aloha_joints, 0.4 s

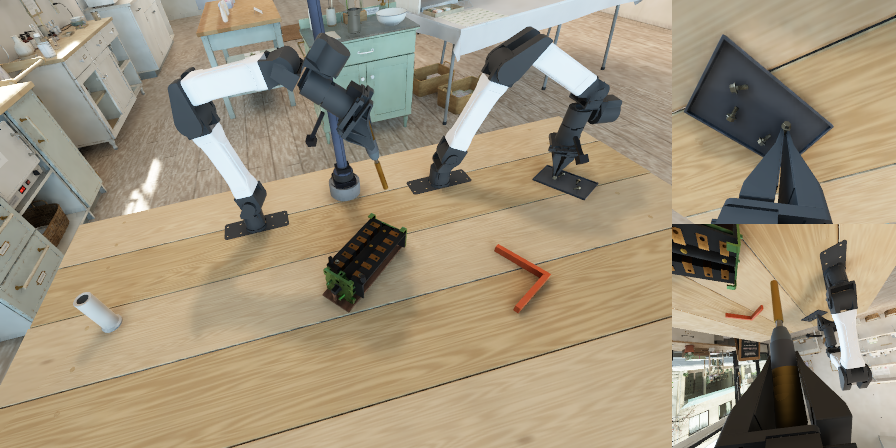R joints 71 -14 95 46 89 0, 177 39 274, 25 75 -61, -95 32 1, 30. L joints -78 23 101 57 91 69, 170 625 19, -2 0 -100, -55 -83 1, 3. Camera 820 -148 682, -70 9 -70, 23 97 -11
[-1.355, 0.393, 1.761, 0.994, 1.589, 1.202, 0.05, 1.232, -0.237, 1.658, 0.803, 1.558, -0.002, 0.40]

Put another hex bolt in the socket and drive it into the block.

[-1.261, 0.367, 1.746, 1.065, 1.524, 1.171, 0.00, 1.232, -0.237, 1.658, 0.803, 1.558, -0.002, 0.33]
